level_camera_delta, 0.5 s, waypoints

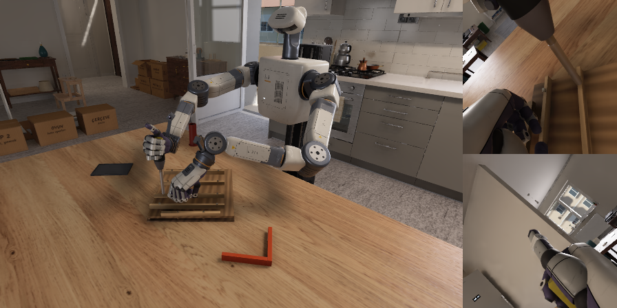R -193 328 743, 61 -17 -77, -78 -29 -55, 0, tips 66 94 80, 21 37 78, 5 36 78, -11 36 77, -29 45 75. L -144 521 730, 0 100 0, 87 0 49, 3, tips 17 -34 106, 18 -60 108, 6 -43 75, -10 -40 66, -21 -39 59. Base. Camera 564, 1 43 90, 100 -1 0

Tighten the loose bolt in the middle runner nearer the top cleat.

R500503500499499498500t499500501i500499495m500502494r500502493l500499498 L501500501500500500499t500500500i500501499m500500500l499500500 B500500500
